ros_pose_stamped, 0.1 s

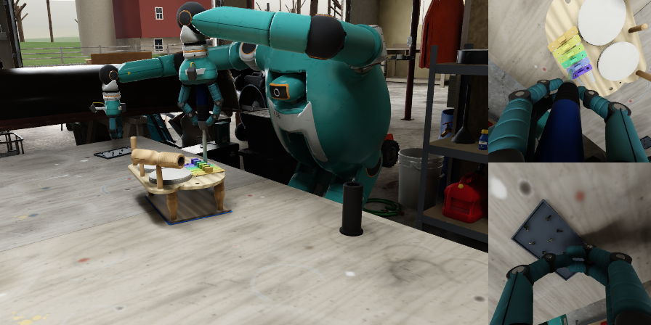R 499 -544 49, 0 0 -100, -51 -86 0, 0, tips 0 -5 128, 12 4 129, -12 4 130. L 533 111 205, -5 2 -100, 69 -72 -4, 17, tips 0 18 145, 12 -18 146, -12 -16 147. Base. Camera 1105 1008 383, -59 -76 -26, -79 62 -3
right_pose: {position: {x: 0.4991, y: -0.5439, z: 0.0486}, orientation: {x: 0.964, y: -0.265, z: 0.000, w: 0.001}}
right_gripper: {position: 0.0000}
right_thumb: {thumb_x: 0.0000, thumb_y: -0.0051, thumb_z: 0.1280}
right_index: {index_x: 0.0115, index_y: 0.0036, index_z: 0.1294}
right_middle: {middle_x: -0.0115, middle_y: 0.0044, middle_z: 0.1297}
left_pose: {position: {x: 0.5329, y: 0.1111, z: 0.2054}, orientation: {x: -0.928, y: -0.373, z: 0.019, w: 0.016}}
left_gripper: {position: 0.0170}
left_thumb: {thumb_x: 0.0000, thumb_y: 0.0176, thumb_z: 0.1447}
left_index: {index_x: 0.0115, index_y: -0.0176, index_z: 0.1458}
left_middle: {middle_x: -0.0115, middle_y: -0.0156, middle_z: 0.1468}
base: {forward: 0.0000, left: 0.0000, turn_left: 0.000}

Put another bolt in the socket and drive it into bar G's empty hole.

right_pose: {position: {x: 0.5040, y: -0.5355, z: 0.0479}, orientation: {x: 0.890, y: -0.455, z: 0.000, w: 0.001}}
right_thumb: {thumb_x: 0.0000, thumb_y: -0.0045, thumb_z: 0.1276}
right_index: {index_x: 0.0115, index_y: 0.0035, index_z: 0.1290}
right_middle: {middle_x: -0.0115, middle_y: 0.0043, middle_z: 0.1286}
left_pose: {position: {x: 0.5325, y: 0.1112, z: 0.2063}, orientation: {x: -0.927, y: -0.373, z: 0.020, w: 0.018}}
left_gripper: {position: 0.0020}
left_thumb: {thumb_x: 0.0000, thumb_y: -0.0074, thumb_z: 0.1318}
left_index: {index_x: 0.0115, index_y: 0.0084, index_z: 0.1337}
left_middle: {middle_x: -0.0115, middle_y: 0.0022, middle_z: 0.1395}
base: {forward: 0.0000, left: 0.0002, turn_left: 0.000}
